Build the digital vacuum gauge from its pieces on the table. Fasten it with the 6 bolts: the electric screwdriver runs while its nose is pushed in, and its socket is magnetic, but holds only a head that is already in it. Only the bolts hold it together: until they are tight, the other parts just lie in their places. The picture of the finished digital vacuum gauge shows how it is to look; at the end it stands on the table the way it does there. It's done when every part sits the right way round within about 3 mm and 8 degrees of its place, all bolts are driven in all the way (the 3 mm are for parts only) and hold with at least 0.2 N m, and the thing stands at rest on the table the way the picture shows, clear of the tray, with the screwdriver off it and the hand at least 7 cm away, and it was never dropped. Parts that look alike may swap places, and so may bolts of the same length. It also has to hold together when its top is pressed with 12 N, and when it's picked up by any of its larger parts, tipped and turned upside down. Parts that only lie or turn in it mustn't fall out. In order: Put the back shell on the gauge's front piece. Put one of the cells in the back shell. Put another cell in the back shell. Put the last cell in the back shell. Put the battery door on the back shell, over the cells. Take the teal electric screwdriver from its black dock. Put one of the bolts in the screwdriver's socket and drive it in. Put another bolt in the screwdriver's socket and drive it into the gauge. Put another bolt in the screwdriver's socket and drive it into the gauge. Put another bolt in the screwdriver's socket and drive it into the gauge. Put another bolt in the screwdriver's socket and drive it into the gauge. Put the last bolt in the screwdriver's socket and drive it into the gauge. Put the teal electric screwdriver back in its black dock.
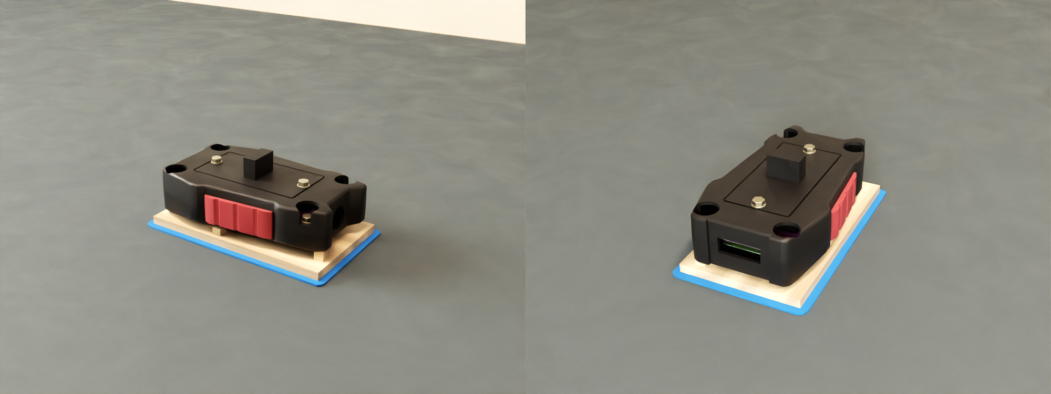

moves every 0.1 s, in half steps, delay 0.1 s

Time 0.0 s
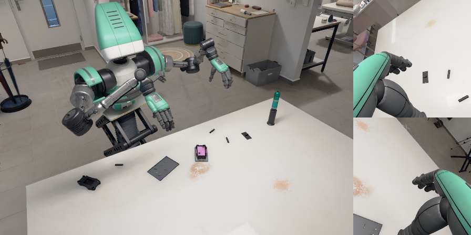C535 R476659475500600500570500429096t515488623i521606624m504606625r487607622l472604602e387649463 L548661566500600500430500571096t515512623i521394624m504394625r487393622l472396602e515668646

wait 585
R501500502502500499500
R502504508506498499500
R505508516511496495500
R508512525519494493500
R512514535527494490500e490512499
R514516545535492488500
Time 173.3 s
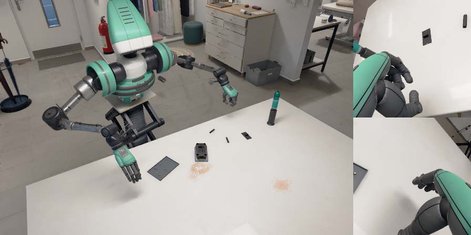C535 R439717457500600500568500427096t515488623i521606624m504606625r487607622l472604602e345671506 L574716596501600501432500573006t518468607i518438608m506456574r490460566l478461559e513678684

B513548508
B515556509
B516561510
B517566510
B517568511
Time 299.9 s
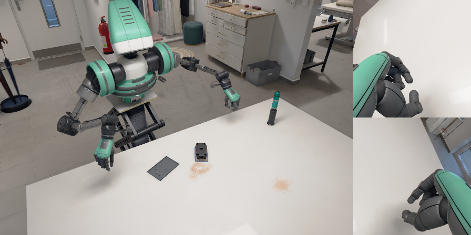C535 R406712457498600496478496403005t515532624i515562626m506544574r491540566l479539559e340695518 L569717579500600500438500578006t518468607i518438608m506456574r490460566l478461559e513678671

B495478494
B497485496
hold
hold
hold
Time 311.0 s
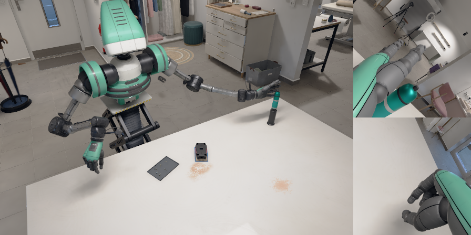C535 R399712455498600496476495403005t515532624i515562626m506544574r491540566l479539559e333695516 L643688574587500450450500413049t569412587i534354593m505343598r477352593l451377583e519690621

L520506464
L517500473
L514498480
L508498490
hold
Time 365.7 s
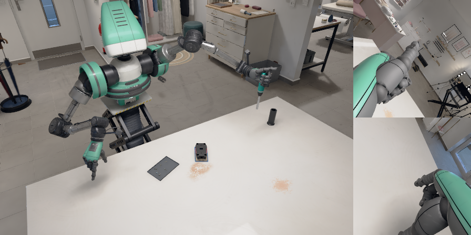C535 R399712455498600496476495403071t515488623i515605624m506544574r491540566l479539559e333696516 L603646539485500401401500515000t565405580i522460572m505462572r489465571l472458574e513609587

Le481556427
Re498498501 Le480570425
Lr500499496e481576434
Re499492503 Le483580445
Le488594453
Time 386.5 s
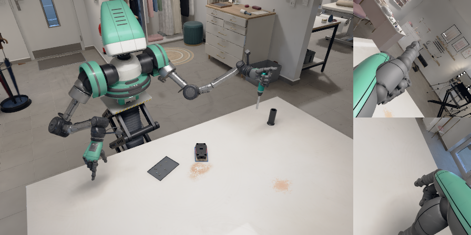C535 R399712455498600496476495403071t515488623i515605624m506544574r491540566l479539559e333695516 L603646539485500401401500515000t565405580i522461570m505463571r489466568l472460573e511688589

R529508517500488500500t500516501i500489501 L470500486500506500500e492522517
R553516529500480500500t500513498i500490500 L446500477502510499500e480534517
R575524541500474500500t500509493i500491496 L426502468501512497500e473542521
R589528549499472498500t500510487i500491489 L413502462501514497500e469546531
R595528555501474497500t501510485i501488483 L407504459502516499500e473546545
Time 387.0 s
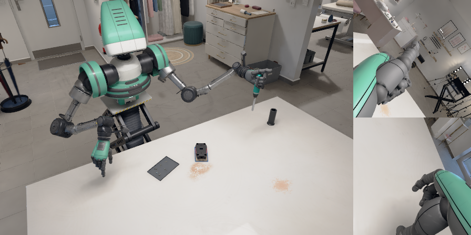C535 R411716461498600496491495400043t515507620i515588623m506544574r491540566l479539559e339698515 L591647533479500402402501521000t565405580i522461570m505463570r489466568l472460573e506697594

R594526553501478497500t501511489i501490486 L402504459502518499500r500499496e472542538
R594522550502480499500t501512494i501490493 L400508460499518498500e472538538
R595518547500482500500t501510498i501490498 L402508459499518498500e470532532
R597512551499484498500t501510499i501488500 L404508463502516499500e477526535
R596512554501486497500i501488500 L402510462502516499500e475524532
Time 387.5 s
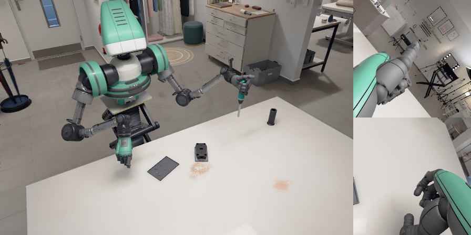C535 R436722474499600495510495401017t517525606i517569608m506544574r491540566l479539559e356704513 L566649523466500406406502534000t565405580i522461570m505463570r489466568l472460573e499706603

R595516555501486497500t500504500i501493500 L399518461501516497500e472526527
R595526552501488497500t500505500i501495500 L400518456501518497500e477522528
R596538549502488499500t500506500i500497500 L403516454501518497500
R592542542500488500500t500498499i500496499 L411510458501516497500e487510517
R582544539499490498500t501503497i502491496m500500498r499500498l500501498 L417508464500514500500e495506522
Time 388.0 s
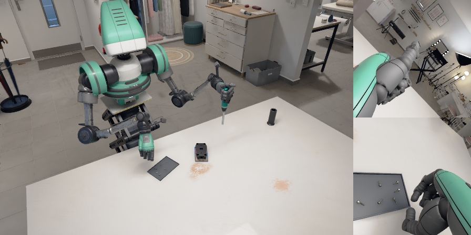C535 R461729488500600496521496402002t517534606i518559608m506544574r491540566l479539559e376709516 L540653512453500412412503547000t565405580i522461570m505463570r489466568l472460573e492711608

R560540529501494497500t502510494i503486492m500500497r500500497l501500497 L434508473502510499500
R530536519501496497500t502515493i503486491m500500497r500500497l501501497 L452508483502508499500
R509524506i501493496m500500497r500500497l501501498 L471506492
Rt499498503i498508504m500500502r500500502l500500502
Rm500500502r500501503l500500502 L497498499
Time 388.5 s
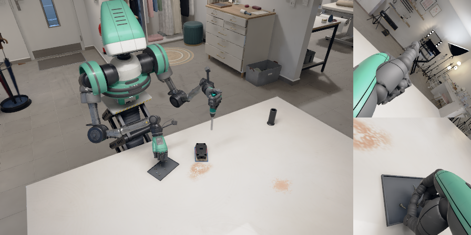C535 R471737493501600496525496403000t519539603i520550604m506544570r490540562l479540556e381710519 L527656506447500415415503553000t565405580i522461570m505463570r489466568l472460573e490712610

Ri499507503m500500504 L500498500
Ri500502501r500500502l500500502
hold
hold
Rl500499501
hold
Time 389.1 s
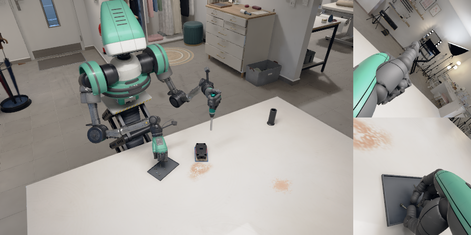C535 R471737493501600496525496403000t518536606i519557608m506543574r490540566l479539560e381710519 L527656506447500415415503553000t565405580i522461570m505463570r489466568l472460573e490712610

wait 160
R500502500
R503510501
R503520501
R503520501
R503516501
R503512501
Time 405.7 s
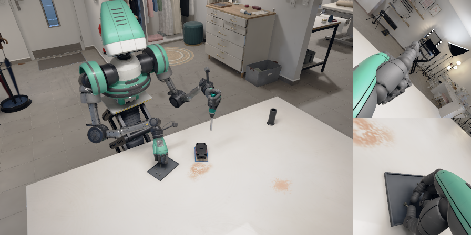C535 R472741493501600496525496403000t518536606i519557608m506543574r490540566l479539560e381711520 L527656506447500415415503553000t565405580i522461570m505463570r489466568l472460573e490712610

R500512500
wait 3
R500500500
Rt500500501
hold
hold
R500502500
hold
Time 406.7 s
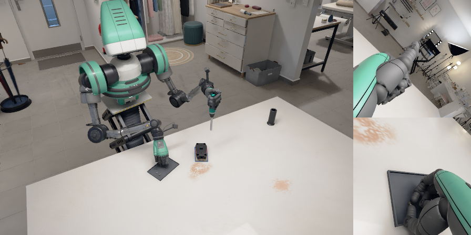C535 R472743493501600496525496403000t517536606i519557608m506543574r490540566l479539560e380711520 L527656506447500415415503553000t565405580i522461570m505463570r489466568l472460573e490712610

hold
R498502501499500503500
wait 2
R499502498
hold
Rt500504500i500495500
hold
Rt500504500i500495500
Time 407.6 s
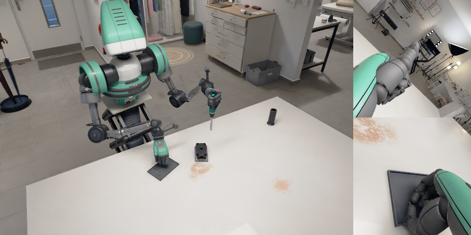C535 R472743493500600496525496403000t518539606i519554608m506543574r490540566l479539560e381711520 L527656506447500415415503553000t565405580i522461570m505463570r489466568l472460573e490712610

Rt500504500
Rt500500499i500499499l500500499
Rt501503497i501497497m500500498r500500498l500501498
Rt501505496i501494496m500500497r500500497l501500497
Rm500500497l501500497
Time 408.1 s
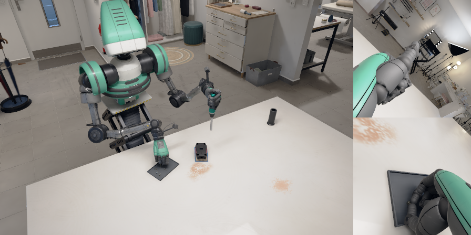C535 R472743493500600496525496403000t518540606i519553607m507544572r490540565l479539558e381711520 L527656506447500415415503553000t565405580i522461570m505463570r489466568l472460573e490712610

Rm500500497r500500497
Rm500500497r500500497l500500497
Rm500500497
Rm500500497r500500497l500500498
Rm500500497l500501498
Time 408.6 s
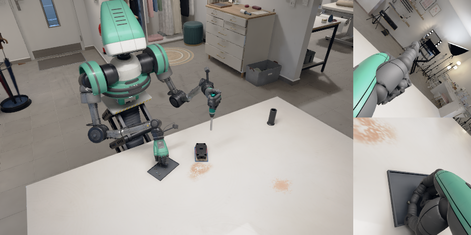C535 R472743493500600496525496403000t518540605i519553607m507544568r491540561l479539554e381711520 L527656506447500415415503553000t565405580i522461570m505463570r489466568l472460573e490712610

Rm500500497r500500497l500501498
Rm500500497r499501498
Rr499501498l500501499
Rm500501498l500501499
Rr500501499
Rl500501499
Rr500501499
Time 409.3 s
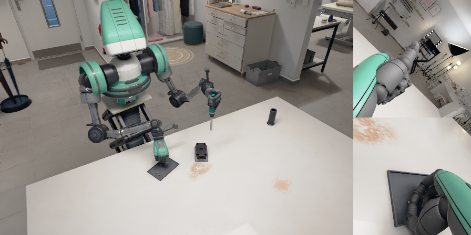C535 R472743493500600496525496403000t518540605i519553607m507545563r490541557l478541551e381711520 L527656506447500415415503553000t565405580i522461570m505463570r489466568l472460573e490712610

R498498501t500503499i501496498r500501499
R498490501r500502499
R498482501t500502500i501497499r500501500
R498478501m500500501r500500501l500500501
R498482501t500501499m500500502r500499502
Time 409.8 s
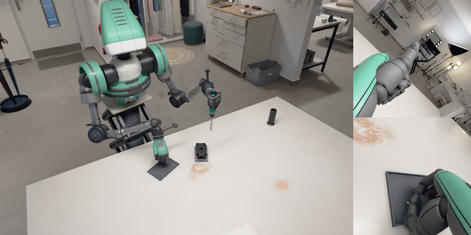C535 R472740493500600496525496403000t518540606i520552608m507545563r490543556l478542551e381710520 L527656506447500415415503553000t565405580i522461570m505463570r489466568l472460573e490712610

Rt500501499i500498498l501499502
Rm500499502r500500502
Ri500499499m500499502l501499502
Rt500501500r500500501
Rm500500502r500499501
